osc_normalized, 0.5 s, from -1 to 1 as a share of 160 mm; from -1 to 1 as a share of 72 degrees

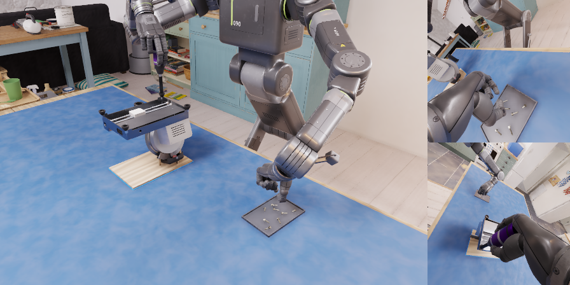R 418 -57 316, -2 3 -100, 34 94 2, 28, tips 17 27 124, 23 71 125, 6 70 125, -10 43 56, -22 42 51. L 407 419 36, -2 -3 -100, 54 84 -3, 4, tips 18 -33 106, 18 -61 108, 6 -43 74, -10 -40 66, -21 -39 60. Base. Camera 1058 834 621, -62 -62 -49, -71 70 0

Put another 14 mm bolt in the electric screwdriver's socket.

[0.000, 0.000, 0.000, 0.000, 0.000, 0.000, 0.72, 0.000, 0.000, 0.000, 0.000, 0.000, 0.000, 0.000, 0.000, 0.000, 0.000, 0.000, 0.000, 0.000, 0.000, 0.000, 0.000, 0.000, 0.000, 0.000, 0.000, 0.000, 0.93, 0.000, 0.000, 0.000, 0.000, 0.000, 0.000, 0.000, 0.000, 0.000, 0.000, 0.000, 0.000, 0.000, 0.000, 0.000, 0.000, 0.000, 0.000]
